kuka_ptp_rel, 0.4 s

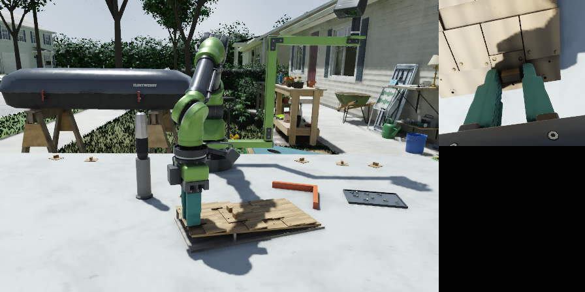R joints -3 48 -13 74 -8 69 42, 524 -38 51, 0 0 -100, 95 32 0, 26. Camera 1157 4 359, -97 2 -24, 2 100 1

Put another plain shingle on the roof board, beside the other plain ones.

PTP_REL {A1 -1.12, A2 -3.52, A3 -0.14, A4 0.65, A5 -1.84, A6 3.67, A7 -1.50}
GRIP(34.1)
